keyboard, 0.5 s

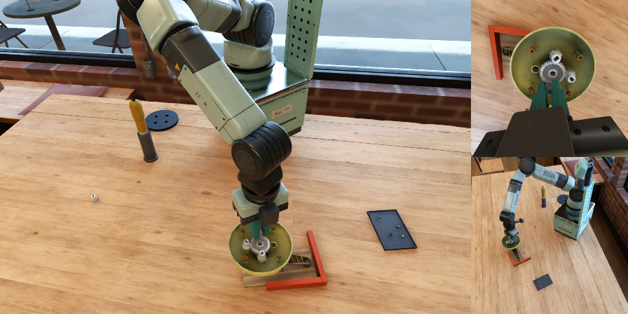R 30 541 372, 0 100 3, -93 1 -38, 11. Camera 667, -3 67 74, 100 4 0

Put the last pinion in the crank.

> z15
